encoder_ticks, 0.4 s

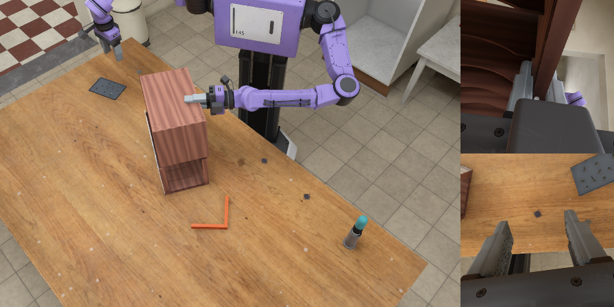R joints 82 109 112 116 -37 -126 -103, 333 -510 1086, 0 0 -100, -41 -91 0, 60. L joints 66 29 100 104 38 4 -65, 517 -142 1108, 34 -94 0, -7 -2 100, 15. Torso joints 789. Base. Camera 1397 248 2122, -57 -16 -81, -26 96 0
2978,3289,3320,3371,1631,610,882,60,2800,2383,3188,3228,2486,2090,1310,15,789,0,0,2048

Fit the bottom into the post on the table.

2978,3290,3321,3372,1631,609,883,60,2800,2388,3186,3214,2494,2064,1319,0,789,0,0,2048
